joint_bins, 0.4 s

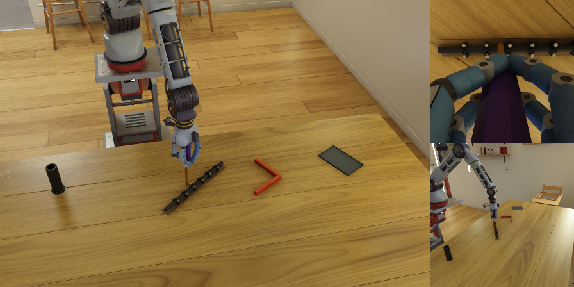R joints -16 47 104 0 30 -113, 746 152 156, 0 1 -100, -62 78 0, 0, tips 21 -1 143, 18 9 146, -18 6 144, -18 -7 145. Torso joints 531. Base. Camera 1806 4 1125, -74 17 -64, 22 98 1

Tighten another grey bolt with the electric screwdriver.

128 128 128 130 128 126 0 128 128 128 128 128 128 128 128 128 128 128 128 128 128 128 128
